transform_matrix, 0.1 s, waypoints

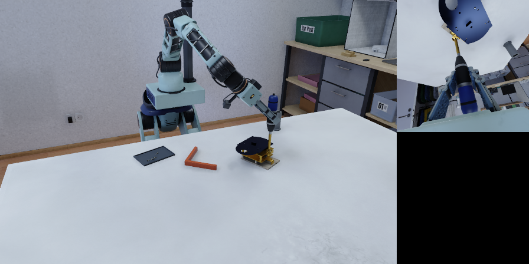R 660 207 207, 6 71 -70, -100 8 0, 34. Base. Camera 1581 -430 663, -85 32 -43, 35 93 -1
matrix: -0.055 -0.997 0.061 0.660 -0.699 0.082 0.710 0.207 -0.713 -0.004 -0.701 0.207; gripper: 0.034
base: 0.000 0.000 0.000

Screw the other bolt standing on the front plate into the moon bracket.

matrix: -0.054 -0.997 0.061 0.660 -0.698 0.082 0.711 0.207 -0.714 -0.004 -0.700 0.206; gripper: 0.021
base: 0.000 0.000 0.001
